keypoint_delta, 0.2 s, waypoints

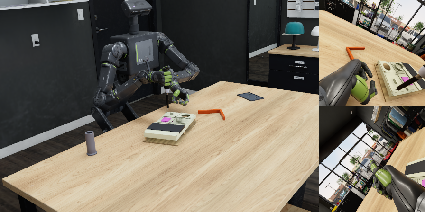R 70 468 1896, 99 -9 -7, -8 -8 -99, 0, tips 58 98 79, 22 32 66, 5 28 63, -11 27 62, -28 39 72. L 70 667 1964, -32 51 -80, -94 -9 32, 2, tips 17 -34 106, 18 -59 108, 7 -43 74, -10 -40 66, -21 -39 60. Base. Camera 731, -2 32 95, 100 6 0

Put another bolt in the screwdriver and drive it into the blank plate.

R500508500500501500500501500t499500499i500503495m500505495r500503495l500500498 L500500500496499502504500499t500500500i500501500m500500500r500500500l500500500 B500500500
